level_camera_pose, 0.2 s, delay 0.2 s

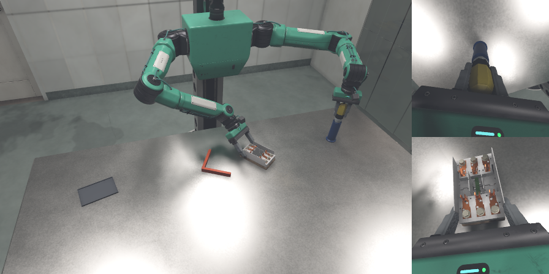R 196 916 976, 57 68 -47, -64 0 -77, 79. L 622 785 1076, -1 100 -2, -94 0 33, 33. Base. Camera 943, 0 65 76, 100 1 0
R549729494557568453436500423079 L655696519499600498406500533033 B500500500

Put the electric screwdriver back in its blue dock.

R549729494556569454436500423069 L655696519499600499406500533058
